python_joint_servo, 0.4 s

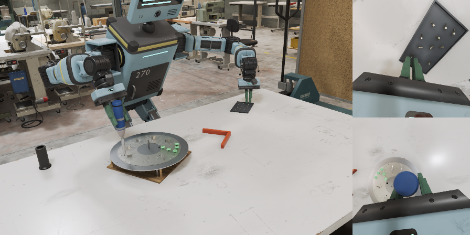R joints 121 74 -77 89 -98 75 -164, 596 -512 218, 50 0 -87, 0 -100 0, 34. L joints 109 59 -89 98 -98 82 -9, 524 350 26, 1 0 -100, -75 -66 -1, 7. Torso joints 349. Base. Camera 1489 -1026 645, -69 60 -39, 67 74 -6
right.servo_j([2.113, 1.286, -1.337, 1.561, -1.718, 1.301, -2.859])
right.gripper.move(0.034)
left.servo_j([1.903, 1.022, -1.546, 1.704, -1.704, 1.431, -0.149])
left.gripper.move(0.007)
torso.move(0.349)
base.move(0.000, 0.000, 0.000)

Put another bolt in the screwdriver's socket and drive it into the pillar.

right.servo_j([2.086, 1.294, -1.343, 1.574, -1.724, 1.270, -2.851])
right.gripper.move(0.000)
left.gripper.move(0.009)
